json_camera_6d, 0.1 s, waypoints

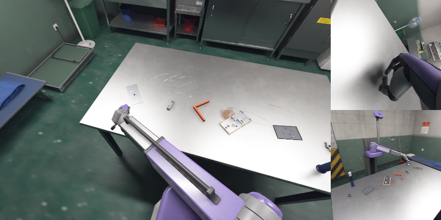R -251 37 1057, 35 31 88, -58 -67 46, 0, tips 18 34 104, 19 59 104, 7 34 79, -8 29 71, -17 31 63. Base. Head 17 55. Camera 894, 0 -57 -82
{"arm": {"position": [-0.251, 0.037, 1.057], "rotation": [-0.737, 0.674, 0.049, -0.581, -0.668, 0.464], "gripper": 0.000, "thumb": [0.018, 0.034, 0.104], "index": [0.019, 0.059, 0.104], "middle": [0.007, 0.034, 0.079], "ring": [-0.008, 0.029, 0.071], "little": [-0.017, 0.031, 0.063]}, "base": [0.000, 0.000, 0.000], "head": [0.297, 0.960]}

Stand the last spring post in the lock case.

{"arm": {"position": [-0.250, 0.036, 1.057], "rotation": [-0.656, 0.724, 0.212, -0.581, -0.665, 0.470], "gripper": 0.000, "thumb": [0.018, 0.035, 0.103], "index": [0.020, 0.056, 0.103], "middle": [0.007, 0.034, 0.079], "ring": [-0.008, 0.030, 0.070], "little": [-0.016, 0.031, 0.064]}, "base": [0.000, 0.001, 0.000], "head": [0.292, 0.958]}
